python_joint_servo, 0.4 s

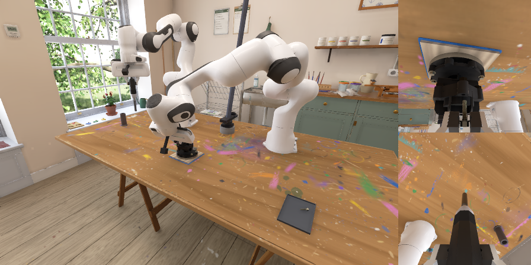R joints 8 -33 -12 147 -7 65 -34, 432 -396 1111, 0 0 -100, 57 -82 0, 30. L joints -8 52 51 99 -13 69 -125, 496 -27 869, -56 -11 -82, 18 -98 1, 11. Camera 1137 532 1252, -77 -52 -37, -56 83 0
right.servo_j([0.136, -0.567, -0.207, 2.562, -0.119, 1.141, -0.600])
right.gripper.move(0.030)
left.servo_j([-0.144, 0.904, 0.887, 1.730, -0.224, 1.203, -2.179])
left.gripper.move(0.011)

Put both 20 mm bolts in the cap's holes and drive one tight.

right.servo_j([0.136, -0.569, -0.207, 2.561, -0.119, 1.143, -0.600])
right.gripper.move(0.000)
left.servo_j([-0.146, 0.907, 0.883, 1.738, -0.226, 1.192, -2.179])
left.gripper.move(0.000)
